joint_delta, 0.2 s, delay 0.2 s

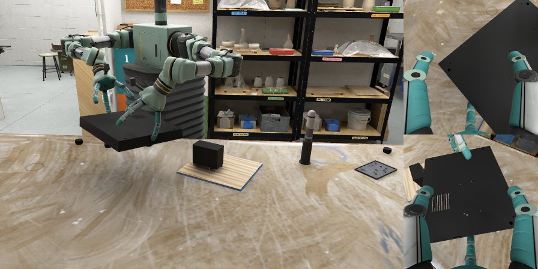R joints 88 4 -93 92 -120 46 -51, 500 239 248, 20 73 -65, 75 -54 -38, 142, tips 0 -82 147, 71 41 147, -70 41 147. L joints 74 74 -70 81 -92 75 -126, 560 459 237, 46 -43 -78, -37 -89 27, 142, tips 0 82 147, 71 -41 147, -72 -41 146. Torso joints 370. Base. Camera 1211 1365 641, -69 -62 -38, -67 74 1

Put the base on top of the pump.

R486499509501480479517490t500500500i500500500m533475506 L493499505507519490524492t500500500m519534505 B500500500
